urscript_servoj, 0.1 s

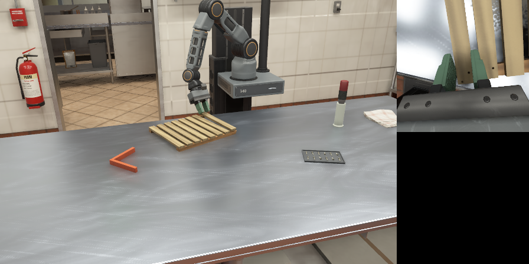R joints 68 40 123 68 38 28, 291 -299 49, 53 19 -83, 35 -94 0, 26. Torso joints 496. Base. Camera 1879 -716 638, -89 22 -40, 25 97 -2
servoj([1.1922, 0.7022, 2.1450, 1.1936, 0.6658, 0.4882])
rq_move(184)
set_torso([0.496])
set_base([0.000, 0.000, 0.0000])

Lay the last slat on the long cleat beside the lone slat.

servoj([1.1957, 0.7325, 2.1340, 1.2179, 0.6742, 0.4500])
rq_move(255)
